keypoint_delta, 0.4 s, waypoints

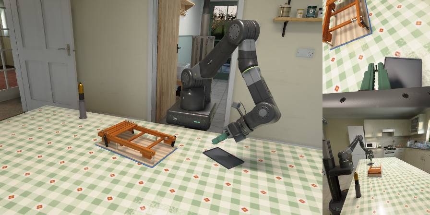R 238 421 863, -67 67 32, 63 27 73, 6. Base. Camera 504, 1 31 95, 100 -3 0

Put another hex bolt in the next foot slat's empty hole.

R423479508519512516518516493 B500500500
